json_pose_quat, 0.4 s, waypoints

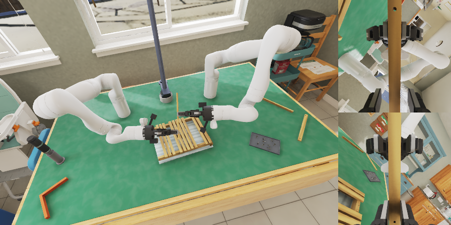R 451 -37 172, 26 97 1, 63 -18 76, 15. L 399 25 229, -26 -96 -1, 63 -18 76, 38. Camera 908 -95 795, -69 8 -72, 21 97 -10
{"right": {"position": [0.451, -0.037, 0.172], "rotation": [0.159, -0.329, -0.622, -0.693], "gripper": 0.015}, "left": {"position": [0.399, 0.025, 0.229], "rotation": [0.622, 0.693, 0.157, -0.331], "gripper": 0.038}}

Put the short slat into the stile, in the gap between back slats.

{"right": {"position": [0.450, -0.040, 0.171], "rotation": [0.160, -0.331, -0.623, -0.690], "gripper": 0.000}, "left": {"position": [0.401, 0.038, 0.229]}}
